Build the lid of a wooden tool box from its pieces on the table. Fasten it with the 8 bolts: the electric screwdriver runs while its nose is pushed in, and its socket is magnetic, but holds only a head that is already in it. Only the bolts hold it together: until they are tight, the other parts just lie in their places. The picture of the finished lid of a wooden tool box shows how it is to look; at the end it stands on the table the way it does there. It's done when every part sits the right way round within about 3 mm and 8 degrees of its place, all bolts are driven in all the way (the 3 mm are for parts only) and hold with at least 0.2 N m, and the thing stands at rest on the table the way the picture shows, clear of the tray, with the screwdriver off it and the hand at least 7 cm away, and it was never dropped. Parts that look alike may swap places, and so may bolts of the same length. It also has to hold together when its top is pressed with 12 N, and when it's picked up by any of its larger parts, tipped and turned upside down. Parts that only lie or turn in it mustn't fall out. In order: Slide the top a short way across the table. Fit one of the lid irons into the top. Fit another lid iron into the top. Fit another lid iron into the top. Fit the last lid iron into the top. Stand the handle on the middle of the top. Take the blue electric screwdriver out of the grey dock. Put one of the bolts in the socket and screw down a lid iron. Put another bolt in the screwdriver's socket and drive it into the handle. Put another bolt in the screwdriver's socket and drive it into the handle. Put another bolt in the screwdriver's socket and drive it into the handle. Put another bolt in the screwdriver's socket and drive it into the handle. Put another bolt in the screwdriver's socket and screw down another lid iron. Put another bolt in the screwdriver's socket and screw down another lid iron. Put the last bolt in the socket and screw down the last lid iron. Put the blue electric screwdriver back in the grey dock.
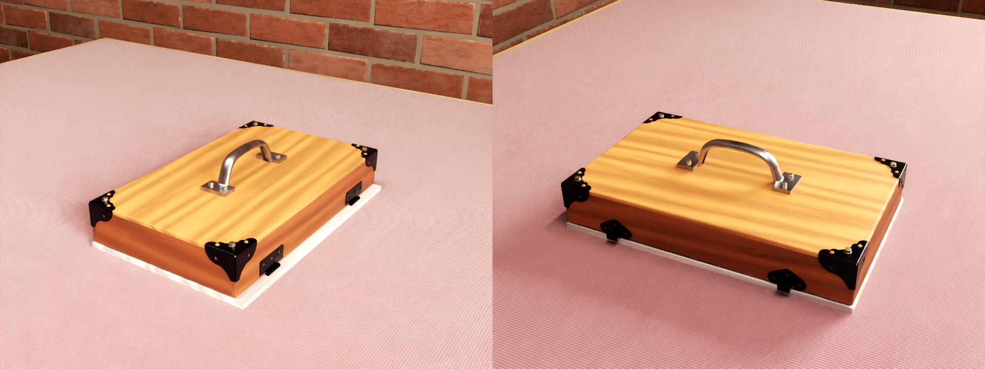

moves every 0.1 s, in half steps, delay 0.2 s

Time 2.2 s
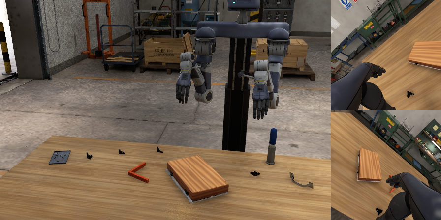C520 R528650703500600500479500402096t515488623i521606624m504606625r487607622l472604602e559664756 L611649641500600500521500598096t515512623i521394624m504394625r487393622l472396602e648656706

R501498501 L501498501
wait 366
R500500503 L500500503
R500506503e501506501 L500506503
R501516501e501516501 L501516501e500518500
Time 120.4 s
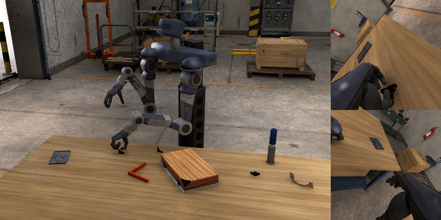C520 R413690789500600500421500438096t515488623i521606624m504606625r487607622l472604602e471703809 L429729693498598483599500485004t517467606i518440608m506457574r490460566l479461559e525702720

L499498483
L499498483
L501500484
L499502486
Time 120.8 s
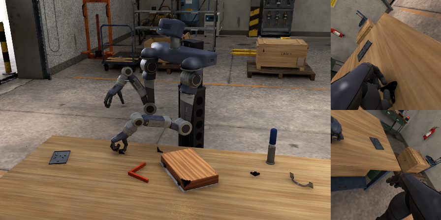C520 R413690789500600500421500438096t515488623i521606624m504606625r487607622l472604602e471703809 L429730690497598483599500486004t517467606i518440608m506457574r490460566l479461559e524701719

L499502486
L501498490503500500500t501501500i500499500
L501492499513500498500
L503490503521500497500t500502500i499498500
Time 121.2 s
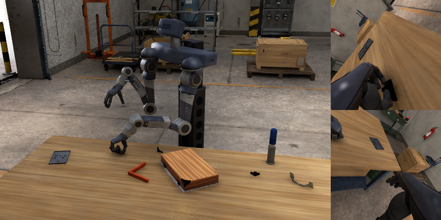C520 R413690789500600500421500438096t515488623i521606624m504606625r487607622l472604602e471703809 L428730687498599484599500485004t517467606i518439608m506457574r490460566l479461559e523701718

L502490504522500496500
L502492504518500498500i500499500
hold
L501498501503500500500
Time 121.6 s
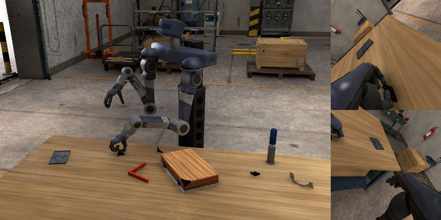C520 R413690789500600500421500438096t515488623i521606624m504606625r487607622l472604602e471703809 L428728688500600499599500485007t517469606i518437608m506457574r490460566l479461559e519700715

hold
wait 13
L501498499
L500496497
hold
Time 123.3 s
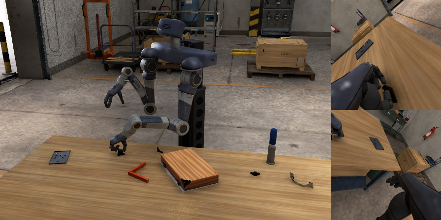C520 R413690789500600500421500438096t515488623i521606624m504606625r487607622l472604602e471703809 L428728688500600500599500485007t517469606i518437608m506457574r490460566l479461559e519700715

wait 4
Lt500495500i500505500
hold
Li500505500
Li501505500
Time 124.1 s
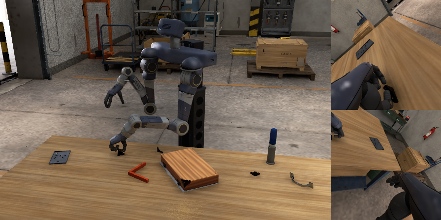C520 R413690789500600500421500438096t515488623i521606624m504606625r487607622l472604602e471703809 L428728688500600500599500485004t517467606i518440608m506457574r490460566l479461559e519699714

Lt500499500i501505500
Lt500499500i501505500
Lt500498500i500504499
Lt500497500
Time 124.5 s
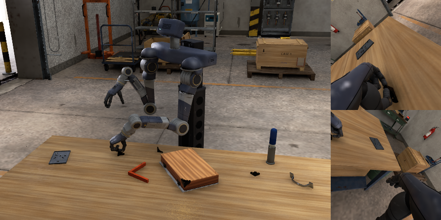C520 R413690789500600500421500438096t515488623i521606624m504606625r487607622l472604602e471703809 L428728688500600500599500485000t517464606i519446608m506457574r490460566l479461559e519699714

Lt500496500
Lt500499500
Lt500499499i500503499
Lt501499498i501504498m500500497r500500497l500500497
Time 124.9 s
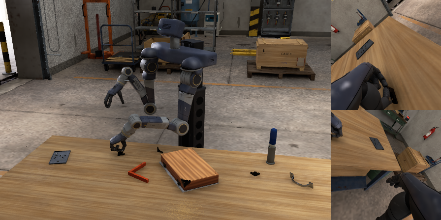C520 R413690789500600500421500438096t515488623i521606624m504606625r487607622l472604602e471703809 L428728688500600500599500485000t517461607i519448608m506457574r490460566l479461559e519699714

Lt501497498
Lm500500497r500500497
Lm500500497r500500497l501500498
Lt500497499m500500497l501499498
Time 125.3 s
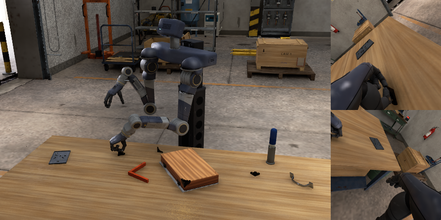C520 R413690789500600500421500438096t515488623i521606624m504606625r487607622l472604602e471703809 L428728688500600500599500485000t518461606i520449607m506457571r490460563l479461557e519699714

Lm500500497r500499498
Lm500499498r500499498l500499498
Lm500499498
Lr499499499
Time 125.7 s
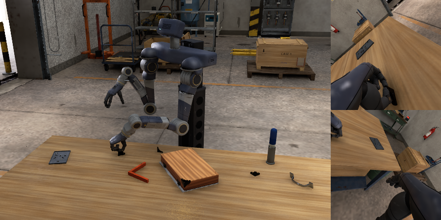C520 R413690789500600500421500438096t515488623i521606624m504606625r487607622l472604602e471703809 L428728688500600500599500485000t518461606i520449607m506457568r490460561l479460555e519699714

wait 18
Lt501497499
hold
hold
hold
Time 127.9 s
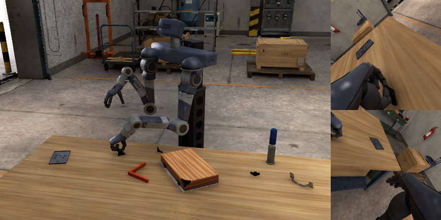C520 R413690789500600500421500438096t515488623i521606624m504606625r487607622l472604602e471703809 L428728688500600500599500485000t518461606i520449607m506456566r490459559l479459554e519699714

L501490501
L501476501
L501466501
L501464501
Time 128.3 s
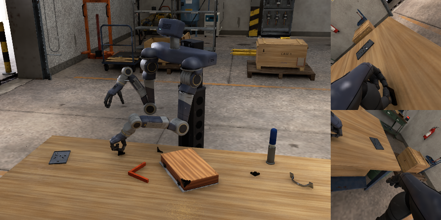C520 R413690789500600500421500438096t515488623i521606624m504606625r487607622l472604602e471703809 L428725688500600500599500485000t518461606i520449607m506456566r490459559l479459554e518699714

L500466500
L501472499
L503482500
hold
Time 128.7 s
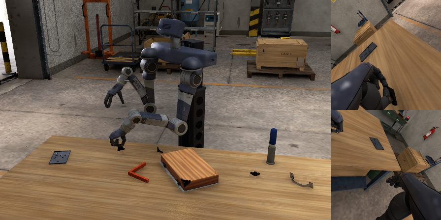C520 R413690789500600500421500438096t515488623i521606624m504606625r487607622l472604602e471703809 L428719688500600500599500485000t518461606i520449607m506456566r490459559l479459554e516698712

hold
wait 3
B499501505
B498504518
B495508535
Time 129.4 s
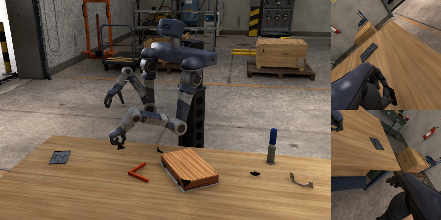C520 R413690788500600500421500438096t515488623i521606624m504606625r487607622l472604602e471703809 L428718688500600500599500486000t518461606i520449607m506456566r490459559l479459554e517698712

L504498498 B493511550
B492514560
B491515565
B491514563
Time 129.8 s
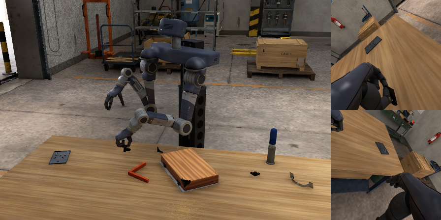C520 R417690774500600500429500429096t515488623i521606624m504606625r487607622l472604602e473703800 L444718676500600500600500497000t518461606i520449607m506456566r490459559l479459554e531698711

B492512557
B494510545
B496507530
B498503513
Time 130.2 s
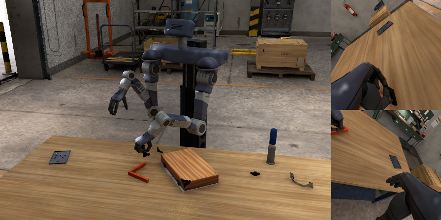C520 R427689754500600500443500418096t515488623i521606624m504606625r487607622l472604602e477703790 L472718662500600500599500516000t518461606i520449607m506456566r490459559l479459554e549698712

hold
hold
hold
hold
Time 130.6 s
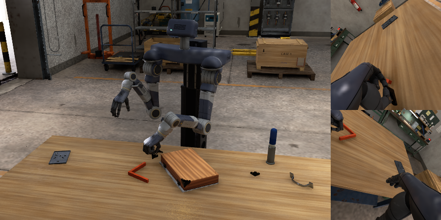C520 R430690750500600500446500416096t515488623i521606624m504606625r487607622l472604602e477703788 L477718660500600500598500519000t518461606i520449607m506456566r490459559l479459554e552698712

hold
hold
hold
Li500502499
